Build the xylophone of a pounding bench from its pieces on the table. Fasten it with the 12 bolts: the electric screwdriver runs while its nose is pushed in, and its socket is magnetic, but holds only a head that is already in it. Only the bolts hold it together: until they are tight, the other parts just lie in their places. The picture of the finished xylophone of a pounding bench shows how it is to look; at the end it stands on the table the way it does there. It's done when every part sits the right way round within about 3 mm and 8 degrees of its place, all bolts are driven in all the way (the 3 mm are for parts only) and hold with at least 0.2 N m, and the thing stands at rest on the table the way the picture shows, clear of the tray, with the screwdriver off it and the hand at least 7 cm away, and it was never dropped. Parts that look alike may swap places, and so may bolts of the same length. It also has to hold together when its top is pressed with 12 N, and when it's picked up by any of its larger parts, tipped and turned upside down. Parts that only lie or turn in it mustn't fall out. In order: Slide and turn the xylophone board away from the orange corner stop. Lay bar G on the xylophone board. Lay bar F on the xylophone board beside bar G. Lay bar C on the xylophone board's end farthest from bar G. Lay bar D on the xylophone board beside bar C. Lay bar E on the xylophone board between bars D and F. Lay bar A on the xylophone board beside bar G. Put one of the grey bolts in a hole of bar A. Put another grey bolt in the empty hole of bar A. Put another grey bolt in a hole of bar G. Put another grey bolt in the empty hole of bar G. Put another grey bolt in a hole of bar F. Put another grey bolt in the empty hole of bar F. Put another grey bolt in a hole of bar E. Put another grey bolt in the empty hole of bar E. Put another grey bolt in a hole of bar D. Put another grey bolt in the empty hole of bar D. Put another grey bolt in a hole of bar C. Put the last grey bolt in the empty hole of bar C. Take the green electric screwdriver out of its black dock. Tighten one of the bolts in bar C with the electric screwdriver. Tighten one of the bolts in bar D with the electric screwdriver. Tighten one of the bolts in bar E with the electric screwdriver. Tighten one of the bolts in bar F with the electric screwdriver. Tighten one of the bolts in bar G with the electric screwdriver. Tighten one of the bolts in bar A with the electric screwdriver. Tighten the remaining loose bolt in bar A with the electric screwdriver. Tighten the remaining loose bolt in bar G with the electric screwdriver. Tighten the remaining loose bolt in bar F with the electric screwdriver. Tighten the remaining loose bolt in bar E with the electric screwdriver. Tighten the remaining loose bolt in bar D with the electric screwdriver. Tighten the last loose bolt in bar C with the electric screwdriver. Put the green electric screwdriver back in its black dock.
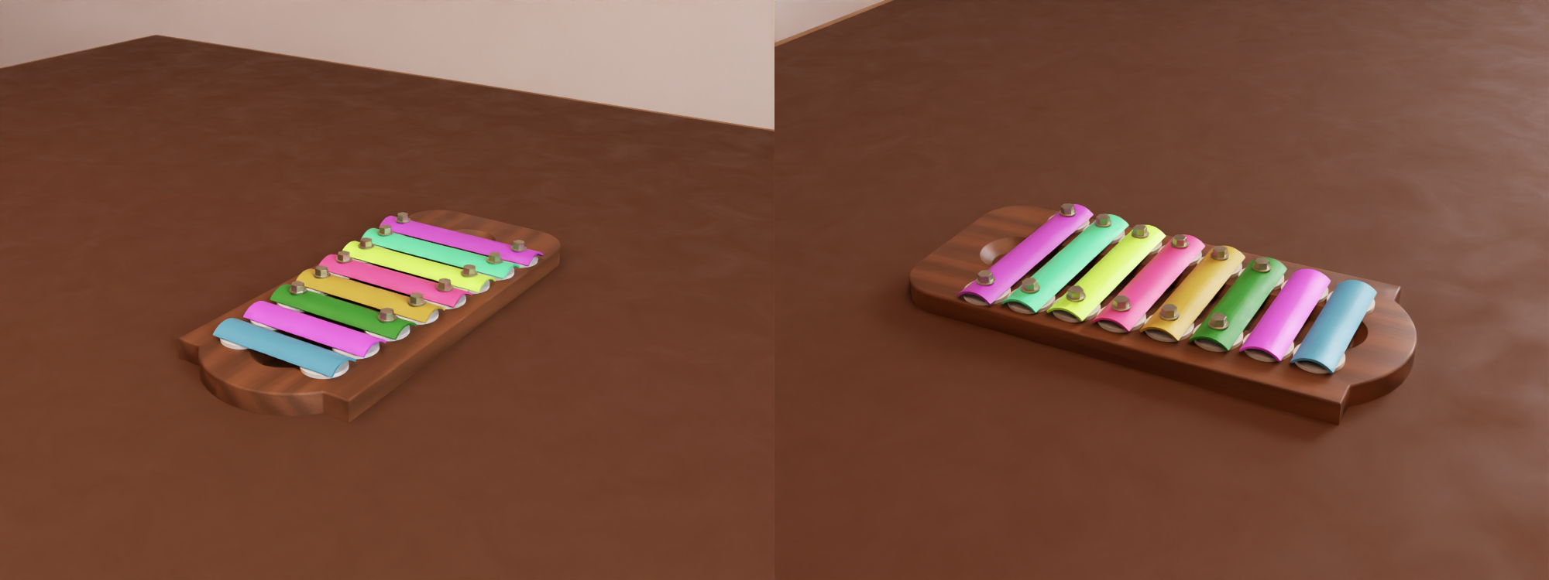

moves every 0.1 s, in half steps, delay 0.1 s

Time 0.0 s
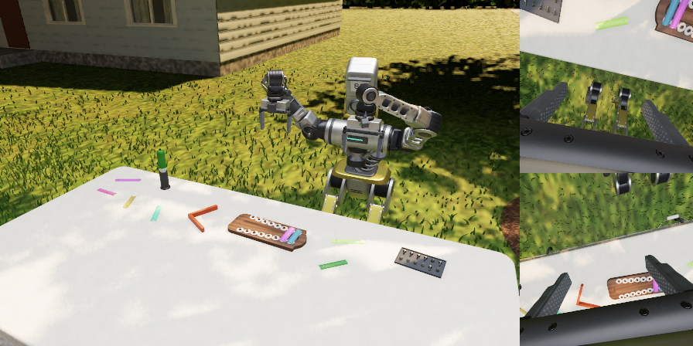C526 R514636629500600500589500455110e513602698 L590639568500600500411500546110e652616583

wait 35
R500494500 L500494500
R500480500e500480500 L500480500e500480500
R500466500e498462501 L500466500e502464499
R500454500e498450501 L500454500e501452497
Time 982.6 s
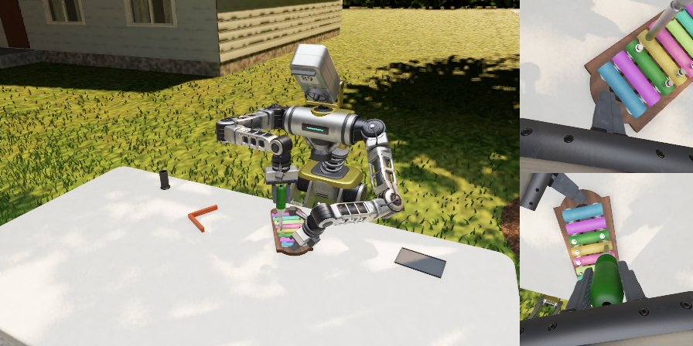C526 R516677551500600499401500489036e466626603 L526708523463585538573501569000e608673537

hold
hold
hold
hold
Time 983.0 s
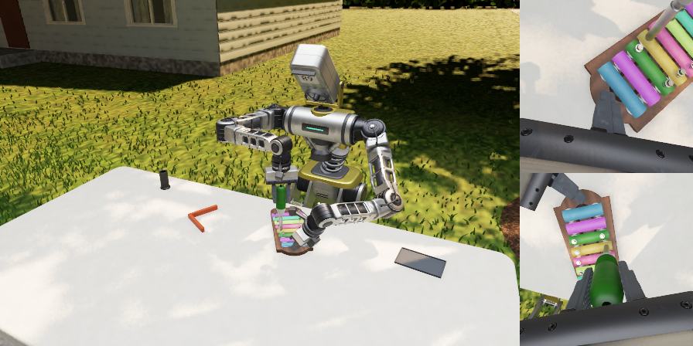C526 R516677551500600499401500489036e466626603 L526708523463585538573501569000e608673537

hold
hold
hold
hold
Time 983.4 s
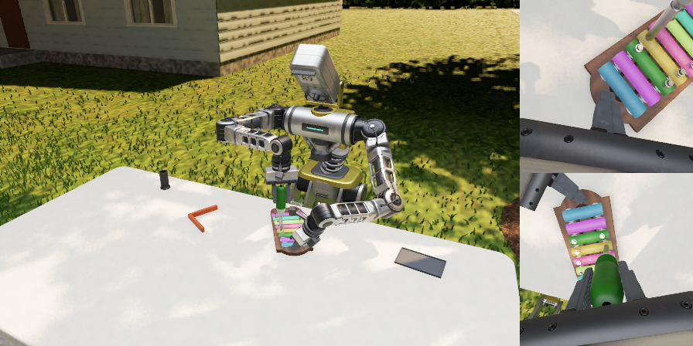C526 R516677551500600499401500489036e466626603 L526708523463585538573501569000e608673537

hold
hold
hold
hold
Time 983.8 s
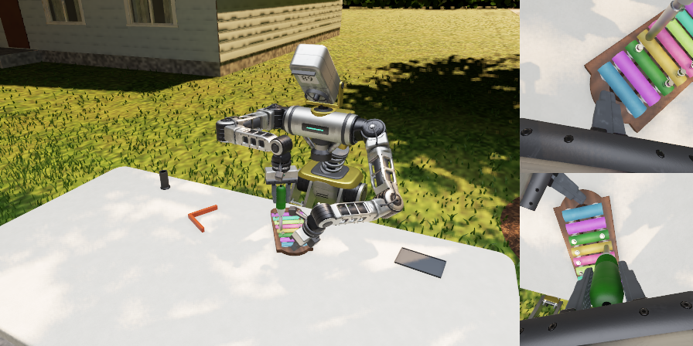C526 R516677551500600499401500489036e466626603 L526708523463585538573501569000e608673537

hold
hold
hold
hold
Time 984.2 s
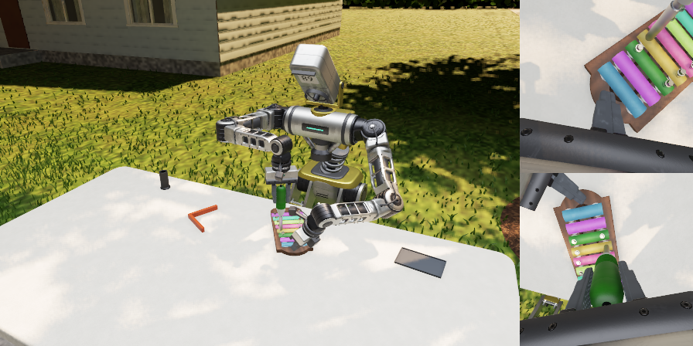C526 R516677551500600499401500489036e466626603 L526708523463585538573501569000e608673537

hold
hold
hold
hold
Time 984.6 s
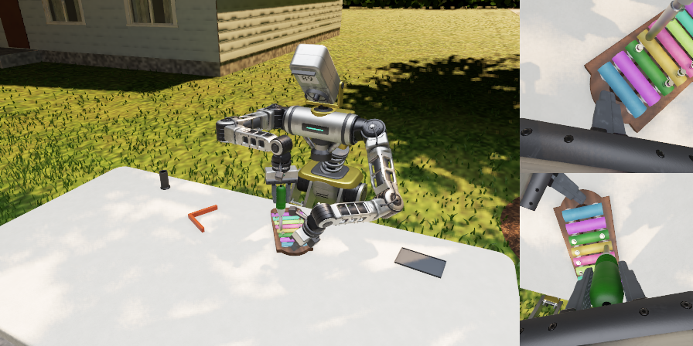C526 R516677551500600499401500489036e466626603 L526708523463585538573501569000e608673537

hold
hold
R500510500
R500502500
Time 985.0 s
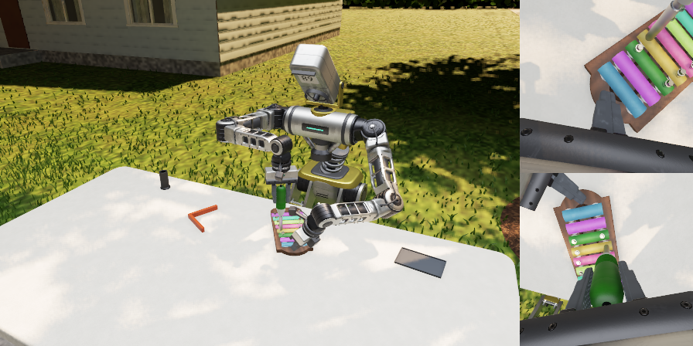C526 R516677551500600499401500489036e466626603 L526708523463585538573501569000e608673537

R500490500
R501478502
R499468503
R501458502
